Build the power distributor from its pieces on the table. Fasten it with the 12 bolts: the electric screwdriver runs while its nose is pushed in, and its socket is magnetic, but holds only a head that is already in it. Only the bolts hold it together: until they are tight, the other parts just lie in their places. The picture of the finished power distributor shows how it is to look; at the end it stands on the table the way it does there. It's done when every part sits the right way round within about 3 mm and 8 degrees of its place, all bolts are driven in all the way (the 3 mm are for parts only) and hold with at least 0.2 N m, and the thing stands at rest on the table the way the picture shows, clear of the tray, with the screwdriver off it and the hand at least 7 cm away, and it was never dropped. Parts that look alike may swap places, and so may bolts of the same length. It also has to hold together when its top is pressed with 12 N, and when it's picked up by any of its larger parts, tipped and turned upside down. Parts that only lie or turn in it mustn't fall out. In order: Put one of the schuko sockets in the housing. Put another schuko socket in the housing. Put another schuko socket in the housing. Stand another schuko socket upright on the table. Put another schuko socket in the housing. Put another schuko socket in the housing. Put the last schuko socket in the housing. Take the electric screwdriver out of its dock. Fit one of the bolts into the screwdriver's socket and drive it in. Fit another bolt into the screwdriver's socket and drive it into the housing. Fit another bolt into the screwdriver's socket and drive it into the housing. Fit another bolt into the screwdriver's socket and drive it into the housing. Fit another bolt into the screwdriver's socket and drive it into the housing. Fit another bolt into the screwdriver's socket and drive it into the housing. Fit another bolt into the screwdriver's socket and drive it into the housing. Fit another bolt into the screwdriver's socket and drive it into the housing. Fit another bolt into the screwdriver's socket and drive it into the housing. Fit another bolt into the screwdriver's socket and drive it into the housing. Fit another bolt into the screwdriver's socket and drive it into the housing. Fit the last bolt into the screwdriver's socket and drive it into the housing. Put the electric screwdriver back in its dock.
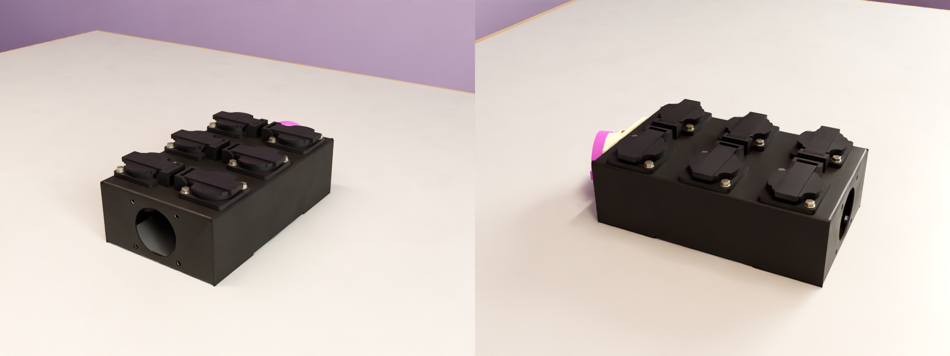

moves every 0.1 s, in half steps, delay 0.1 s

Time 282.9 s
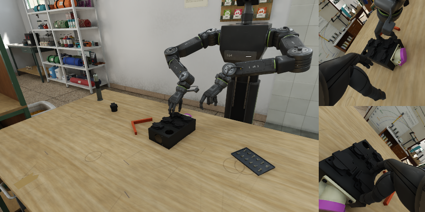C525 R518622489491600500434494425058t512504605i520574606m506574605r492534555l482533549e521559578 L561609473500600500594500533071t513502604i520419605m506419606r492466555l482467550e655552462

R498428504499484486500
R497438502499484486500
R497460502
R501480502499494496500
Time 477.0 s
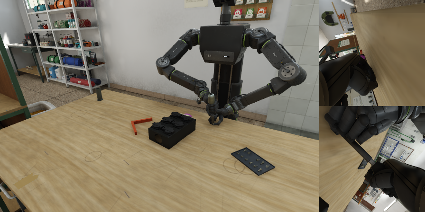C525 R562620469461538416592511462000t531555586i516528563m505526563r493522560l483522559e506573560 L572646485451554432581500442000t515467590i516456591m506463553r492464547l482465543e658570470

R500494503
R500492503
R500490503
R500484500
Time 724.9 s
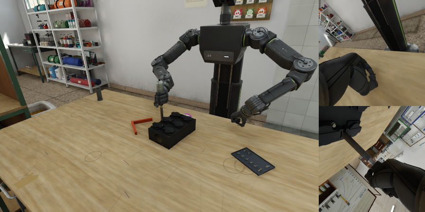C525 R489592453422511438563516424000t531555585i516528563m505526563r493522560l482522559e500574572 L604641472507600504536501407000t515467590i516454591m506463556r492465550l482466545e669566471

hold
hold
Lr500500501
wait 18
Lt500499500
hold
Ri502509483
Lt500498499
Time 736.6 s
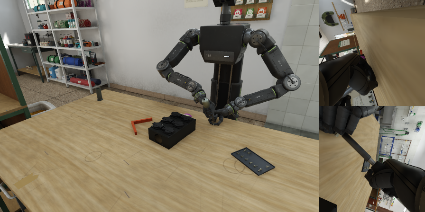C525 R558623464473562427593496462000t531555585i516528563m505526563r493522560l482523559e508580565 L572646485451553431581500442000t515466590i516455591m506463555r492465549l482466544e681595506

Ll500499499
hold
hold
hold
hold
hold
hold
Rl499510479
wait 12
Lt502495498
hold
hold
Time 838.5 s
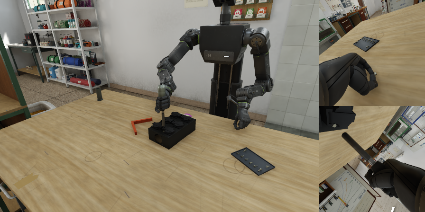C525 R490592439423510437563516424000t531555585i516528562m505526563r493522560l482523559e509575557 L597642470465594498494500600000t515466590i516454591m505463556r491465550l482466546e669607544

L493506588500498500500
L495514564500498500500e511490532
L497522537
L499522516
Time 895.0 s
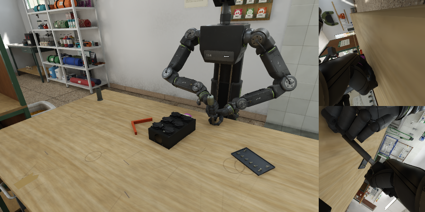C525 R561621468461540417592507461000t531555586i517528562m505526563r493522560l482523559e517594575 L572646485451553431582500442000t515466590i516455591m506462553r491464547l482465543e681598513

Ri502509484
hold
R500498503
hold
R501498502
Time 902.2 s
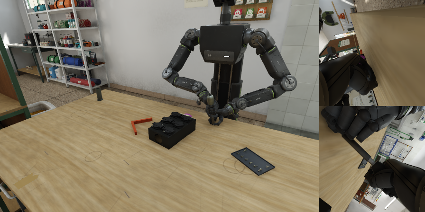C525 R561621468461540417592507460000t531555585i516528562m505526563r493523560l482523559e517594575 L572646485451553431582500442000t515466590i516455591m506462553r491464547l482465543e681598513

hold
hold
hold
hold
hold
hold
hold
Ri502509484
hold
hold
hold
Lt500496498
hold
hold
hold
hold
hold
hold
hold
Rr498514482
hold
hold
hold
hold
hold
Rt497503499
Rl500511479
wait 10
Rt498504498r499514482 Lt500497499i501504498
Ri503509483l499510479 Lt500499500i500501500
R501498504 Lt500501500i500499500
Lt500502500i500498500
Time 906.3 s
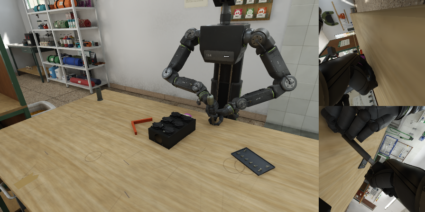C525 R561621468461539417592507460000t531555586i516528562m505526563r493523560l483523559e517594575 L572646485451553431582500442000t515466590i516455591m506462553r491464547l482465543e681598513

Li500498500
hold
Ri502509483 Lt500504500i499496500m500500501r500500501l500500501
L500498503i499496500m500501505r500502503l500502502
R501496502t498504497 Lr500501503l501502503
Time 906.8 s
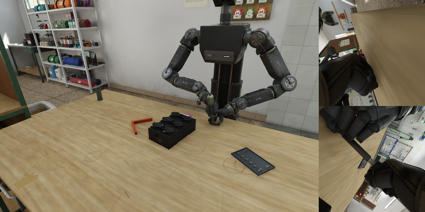C525 R561621468461539417591507460000t531555586i516528562m505526563r493523560l482523559e517594575 L572646485451553431582500442001t515470590i515450591m506463554r491464548l482465544e681598513

R498490501 Lt500502500m500500505r500501505l500501502
R500484500 Li500499500m500500505l501501503
R496478498 Lr500500503l500500504
R495472494 L501492504r500500502
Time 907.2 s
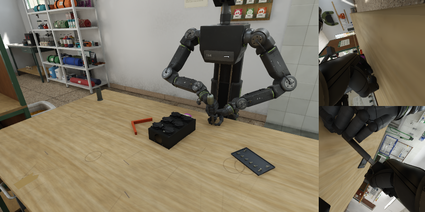C525 R561619468460539417591508460000t531555585i516528562m505526563r493523560l482523559e517594575 L572646485451554431582500442004t515472590i515449591m506463561r491465553l482467548e681598513

R489462488 L507474510m500500502l500500501
R481454482 L510460510502496499500l500500501
R465448476497504502500 L516456501506488498500r500501501
R447446472494510505500t498503499r498514483 L516462481510472497500
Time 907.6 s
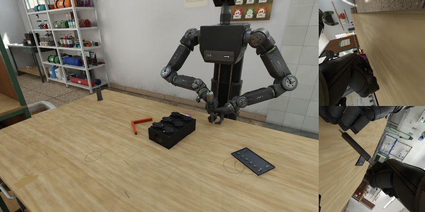C525 R559614465460538417591508460000t531555585i516528562m505526563r493523560l482523559e514590572 L573642486452554431582500443004t515473590i515448591m506463562r491465554l482467549e684597515

R423448467492518509500 L520474453519450496500
R407450465487526512500 L523484431525432494500
R398452464486530515500 L525492417529422496500
R397452462485532516500i501509483 L528496410530418497500
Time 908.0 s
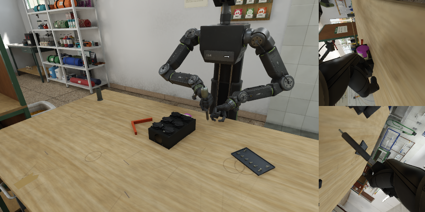C525 R546605459450531419586510450000t531555586i516528562m505526563r493523560l482523559e512587570 L577638477473564427595503468004t515472590i515448591m506463563r491466555l482467550e679602526

R397452462486532518500 L528496407533416501500
R397452462487532520500t497503498 L528496407534414502500
R398454464489530518500 L528496407534416505500e396530505
R407458465490528517500 L528496407532416509500e417518465
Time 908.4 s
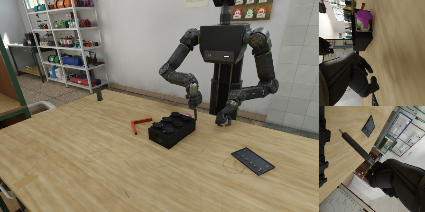C525 R525596452432518429573514433000t531555585i516528562m505526563r493523560l482523559e512586567 L584638460510579439597505522004t515472590i515448591m506463563r491466555l482467550e662609533

R425466473492524513500 L528494404530416513500e434506432
R448474481496518511500 L527492405526416515500e440500425
R474484492 L527490413524416519500e445494429
R489490498498504504500 L525490427518418524500e448492444
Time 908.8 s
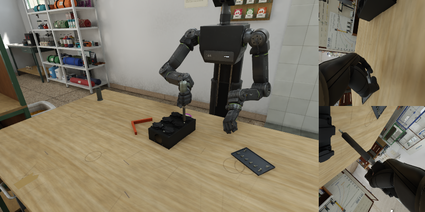C525 R514592448423510437564516425000t530555585i516528562m505526563r493523560l482523559e513585564 L589638444527589463575505566004t515472590i515448591m506463563r491466555l482467550e652610522

L519492446511418529500e454494462
Ri502509484 L515494459504418532500
L512494469499418536500
R502498503 L509496476497418537500
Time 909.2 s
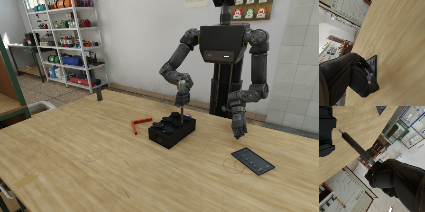C525 R514591448423509437563516424000t530555585i516528562m505526563r493523560l482523559e513585564 L592638437523595480535511593004t515472590i515448591m506463563r491466555l482467550e644610519

L509496478497418537500
R502498503500500497500 L510498480496420535500e430494507
L510496480496420535500e442490493
L510496480496420535500e454488482
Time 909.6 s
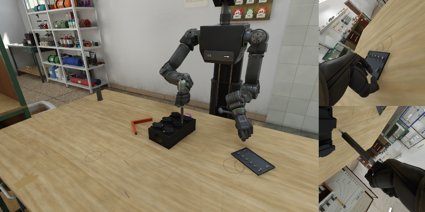C525 R514591448423509437563516424000t530555585i516528562m505526563r493523560l482523559e513585564 L593638434512598487493514599004t515472590i515448591m506463563r491466555l482467550e633609521

Rt498503499 L510496480497418537500
L510498480496418535500e432482488
L511498482496420535500e415476496
L511502484498428531500
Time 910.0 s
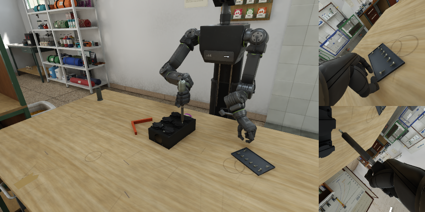C525 R514591448423510437563516424000t531555586i516528562m505526563r493523560l482523559e513585564 L595637429494599487441507580004t515472590i515448591m506463563r491466555l482467550e622606519

L507512490498446524500
L505518494499464516500
L503516498
hold
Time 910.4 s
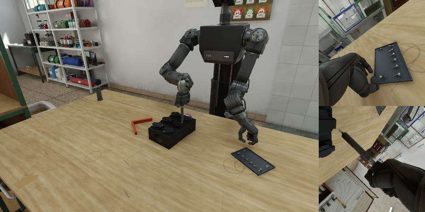C525 R514591448423510437564516424000t531555586i516528562m505526563r493523560l482523559e513585564 L595640428487598484422500563004t515472590i515448591m506463563r491466555l482467550e616604518

Ri503509483 L501504502
L500502503
hold
hold
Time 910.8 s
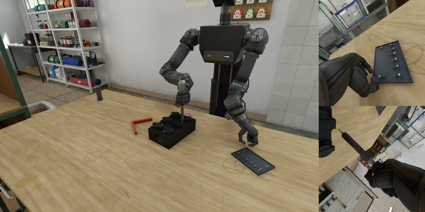C525 R514591448423510437564516424000t531555586i517528562m505526563r493523560l482523559e513585564 L595641428487598484421499562004t515472590i515448591m506463563r491466555l482467550e616604518

Rr498514482
hold
Rt498504498
Ri502509483
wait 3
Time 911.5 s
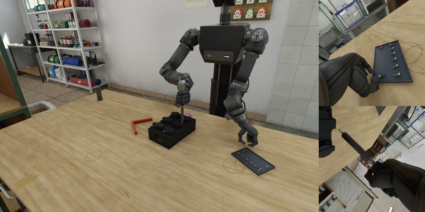C525 R514591448423510437564516424000t531555586i516528562m505526563r493522560l482523559e513585564 L595641428487598484421499562004t515472590i515448591m506463563r491466555l482467550e616604518

hold
hold
Rt497504497
hold
hold
hold
Ri501509484
hold
Rt498503499
Rt498503499
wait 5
Ri502509483r499514483
hold
hold
Rl500511479
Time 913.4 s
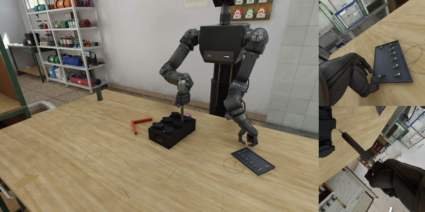C525 R514591448423510437564516424000t531555585i516528562m505526563r493523560l483523559e513585564 L595641428487598484421499562004t515472590i515448591m506463563r491466555l482467550e616604518

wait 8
Rt497503498l499510479
hold
Rr498514482
hold
hold
hold
hold
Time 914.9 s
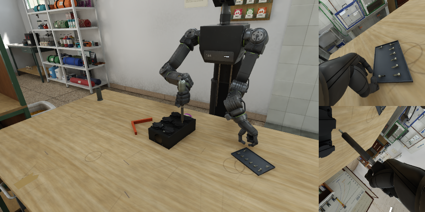C525 R514591448423510437564516424000t531555586i517528562m505526563r493522560l482523559e513585564 L595641428487598484421499562004t515472590i515448591m506463563r491466555l482467550e616604518

Ri503509484
hold
Rt498503499
hold
hold
hold
Rt498503498
Ri502509484
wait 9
Ri501509483
hold
hold
hold
hold
hold
hold
Rr498514483
R499498498501500502500
R492498486501502512500
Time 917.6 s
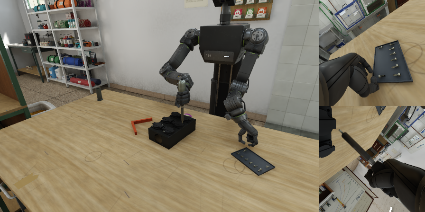C525 R514591448423509437563516424000t531555585i516528562m505526563r493523560l482523559e513585564 L595641428487598484421499562004t515472590i515448591m506463563r491466555l482467550e616604518

R486498471498502521500
R483498460499502528500
R482502459499502528500i502509484
R489512471498502521500
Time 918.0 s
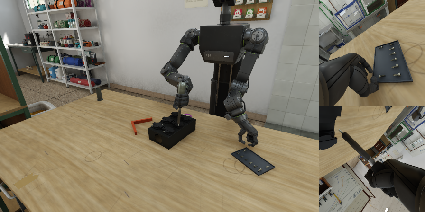C525 R510591441421496438559525423000t531555585i516528562m505526563r493523560l482523559e516584559 L595641427487598484421499562004t515472590i515448591m506463563r491466555l482467550e616604518

R493520488
R499518498501500504500
R500512503
hold
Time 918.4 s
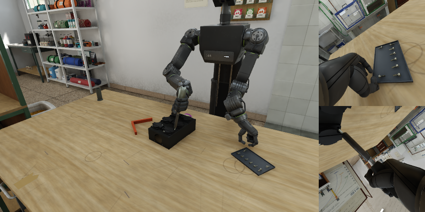C525 R510594440421493439558527423000t531555585i516528562m505526563r493523560l482523559e519585558 L595641428487598484421499562004t515472590i515448591m506463563r491466555l482467550e616604518

hold
R501498502
hold
hold
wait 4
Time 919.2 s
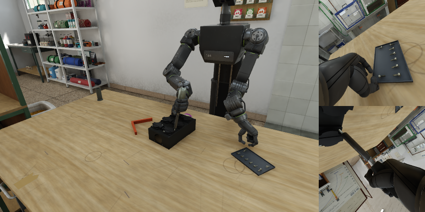C525 R510595440421493438558527423000t531555585i516528562m505526563r493523560l482523559e519585558 L595641428487598484421499562004t515472590i515448591m506463563r491466555l482467550e616604518

hold
hold
Rt497503499
hold
hold
hold
Rt498504498
hold
Rr499514482
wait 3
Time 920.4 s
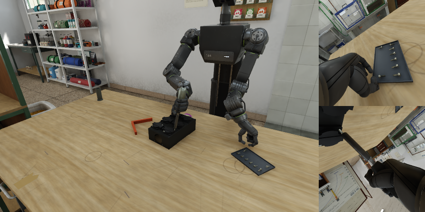C525 R510595440421493439558527423000t531555586i516528562m505526563r493523560l482523559e519585558 L595641428487598484421499562004t515472590i515448591m506463563r491466555l482467550e616604518

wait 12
Rr498514483
hold
Rt498504497
hold
hold
Ri503509483
hold
hold
hold
hold
Rt498503499
Ri502509483
hold
hold
hold
hold
hold
Rt497503498
hold
hold
Ri501509484
hold
hold
hold
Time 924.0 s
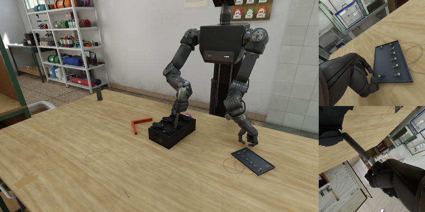C525 R510595440421493439558527423000t530555585i516528562m505526563r493523560l482523559e519585558 L595641428487598484421499562004t515472590i515448591m506463563r491466555l482467550e616604518

hold
hold
hold
hold
hold
hold
Ri502509483r498514482
Rt498503499
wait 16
Ri503509484
hold
hold
Rt498504498
Rr499514483
hold
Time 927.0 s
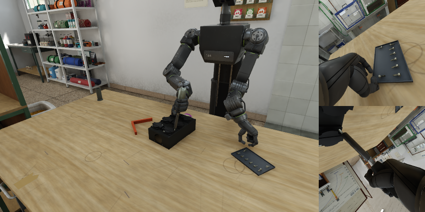C525 R510595440421493439558527423000t531555586i517528562m505526563r493523560l482523559e519585558 L595641428487598484421499562004t515472590i515448591m506463563r491466555l482467550e616604518

hold
Ri502509484
hold
Rt497504497
hold
R501498502
R501500502
R501500502499500498500
R501500502i501509483
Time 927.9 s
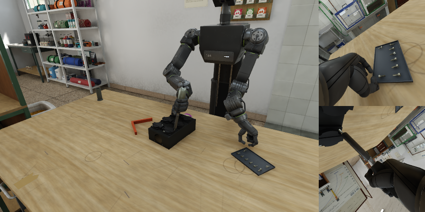C525 R510595440421493439558527423000t531555585i517528562m505526563r493523560l482523559e519585557 L595641428487598484421499562004t515472590i515448591m506463563r491466555l482467550e616604518

R502500503t498503499
R504500502
R504500502t498503499
R504500502r498514482
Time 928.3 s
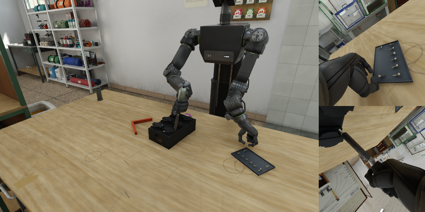C525 R510595440421493439558527423000t531555585i516528562m505526563r493523560l482523559e520586557 L595641428487598484421499562004t515472590i515448591m506463563r491466555l482467550e616604518

R505500504
R507500502t497503498
R502502503500500497500
R496504501501500492500l500511480
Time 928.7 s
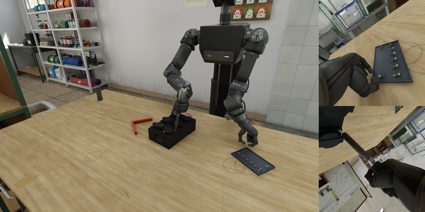C525 R510596440421493439558527423000t530555585i516528562m505526563r493522560l482523559e520586558 L595641428487598484421499562004t515472590i515448591m506463563r491466555l482467550e616604518

R488504501502500486500
R481506502502498479500
R476506501502498476500i502509484
R476502501502498476500t498503499
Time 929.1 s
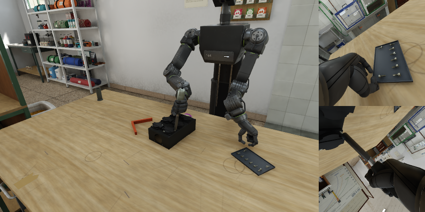C525 R508597439422499438560523423000t530555585i516528562m505526563r493523560l483523559e519585558 L595641428487598484421499562004t515472590i515448591m506463563r491466555l482467550e616604518

R478498501502498479500l499510480
R484500502501498484500
R490502503502500489500
hold
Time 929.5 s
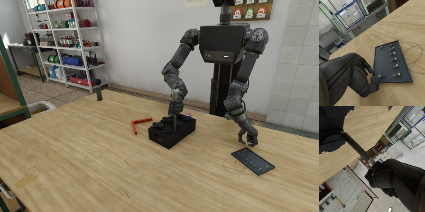C525 R504598439423508437563517424000t530555586i516528562m505526563r493523560l482523559e517583558 L595641428487598484421499562004t515472590i515448591m506463563r491466555l482467550e616604518

hold
hold
Ri503509483
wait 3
Re519514498
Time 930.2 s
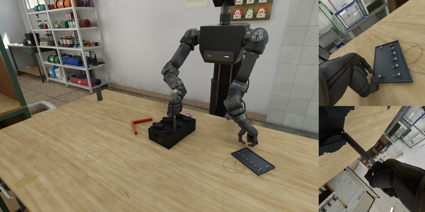C525 R504599439422509438563516424000t531555586i516528562m505526563r493522560l482523559e517583558 L595641428487598484421499562004t515472590i515448591m506463563r491466555l482467550e616604518

hold
Rt498504498
hold
hold
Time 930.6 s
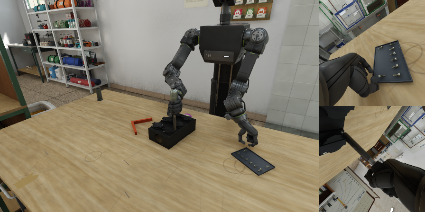C525 R504599439423509437563516424000t531555586i517528562m505526563r493522560l482523559e519585558 L595641428487598484421499562004t515472590i515448591m506463563r491466555l482467550e616604518

Ri502509484
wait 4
Rt498503497
hold
Rr498514483
hold
